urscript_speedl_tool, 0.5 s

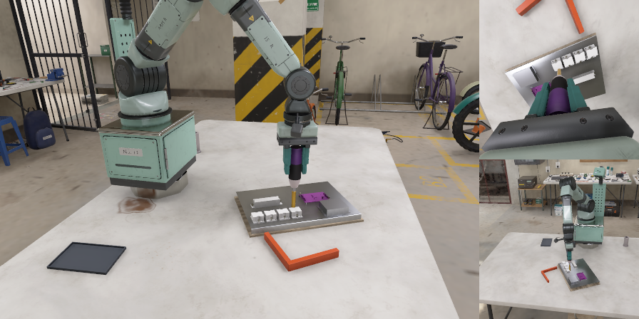R 138 354 806, 0 100 1, -100 0 -1, 33. Camera 1271, -1 37 93, 100 2 0

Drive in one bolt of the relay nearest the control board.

speedl(in_tool([-0.005, -0.002, 0.000, 0.00, 0.00, 0.00]), a=5)
rq_move(255)
